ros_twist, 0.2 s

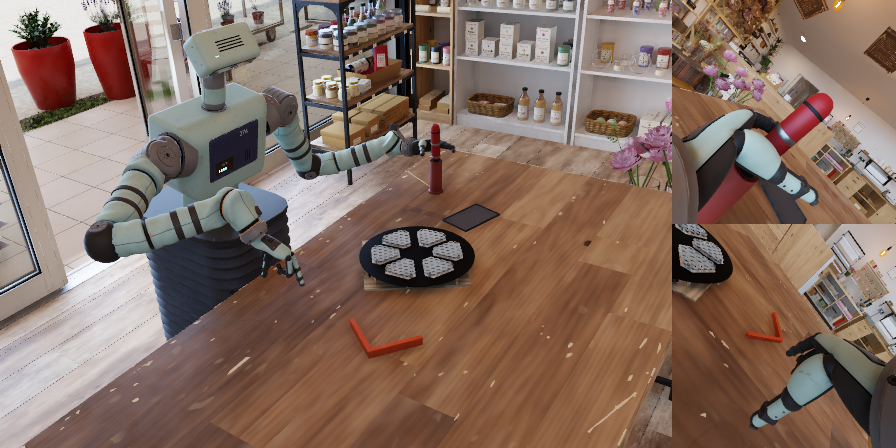R 502 -257 151, 0 0 -100, 98 18 0, 61, tips 13 -11 103, 13 89 104, 5 36 62. L 445 543 154, 77 -64 6, -64 -77 -5, 81, tips 13 11 103, 18 -87 105, 3 -90 105. Base. Camera 1446 -1196 1007, -56 68 -48, 79 60 -7

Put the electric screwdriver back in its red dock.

right_twist: {linear: {x: 0.000, y: 0.000, z: 0.000}, angular: {x: 0.00, y: 0.00, z: 0.00}}
right_gripper: {position: 0.061}
right_thumb: {thumb_x: 0.000, thumb_y: 0.000, thumb_z: 0.000}
right_index: {index_x: 0.000, index_y: 0.000, index_z: 0.000}
right_middle: {middle_x: 0.000, middle_y: 0.000, middle_z: 0.000}
left_twist: {linear: {x: -0.103, y: 0.080, z: 0.001}, angular: {x: 0.00, y: 0.00, z: 0.00}}
left_gripper: {position: 0.081}
left_thumb: {thumb_x: 0.000, thumb_y: 0.000, thumb_z: 0.000}
left_index: {index_x: 0.000, index_y: 0.000, index_z: 0.000}
left_middle: {middle_x: 0.000, middle_y: 0.000, middle_z: 0.000}
cmd_vel: {linear: {x: 0.000, y: 0.000}, angular: {z: 0.00}}
